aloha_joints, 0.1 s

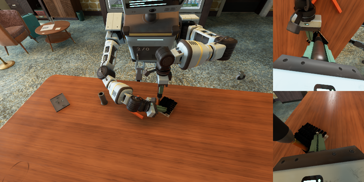R joints 90 10 -68 65 -69 61 -71, 543 105 42, -21 84 -50, 97 25 0, 3. L joints 130 24 -89 97 -82 93 -13, 502 73 184, 0 0 -100, -100 -6 0, 34. Torso joints 348. Base. Camera 997 17 717, -66 -11 -74, -10 99 -5
[2.265, 0.415, -1.551, 1.692, -1.424, 1.630, -0.231, 0.31, 1.576, 0.180, -1.178, 1.137, -1.205, 1.064, -1.240, 0.02, 0.348, 0.000, 0.000, 0.000]

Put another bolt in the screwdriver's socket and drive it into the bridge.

[2.257, 0.415, -1.556, 1.691, -1.427, 1.625, -0.235, 0.00, 1.576, 0.178, -1.181, 1.131, -1.208, 1.066, -1.241, 0.00, 0.348, 0.000, 0.000, 0.000]
